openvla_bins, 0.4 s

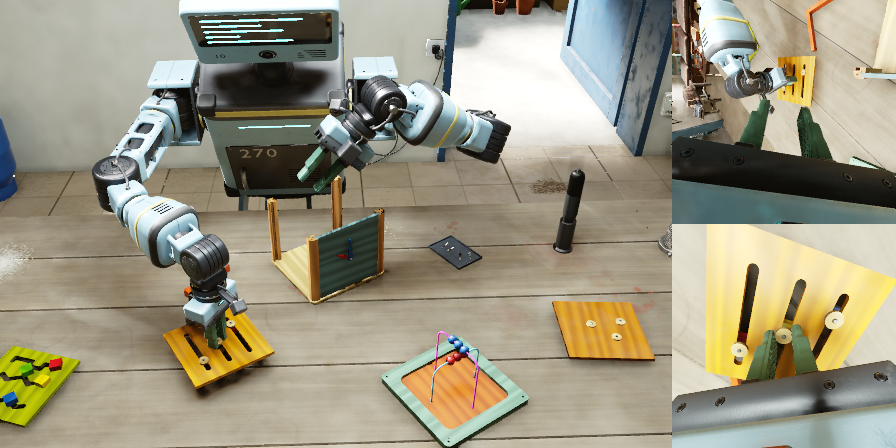R -243 234 1406, 1 82 57, -46 51 -73, 19. L -47 -86 1339, -66 71 25, 70 45 56, 34. Base. Camera 1049, -2 -82 -57

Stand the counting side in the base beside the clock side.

128 126 127 128 128 128 0 128 128 128 128 128 128 78 128 128 128
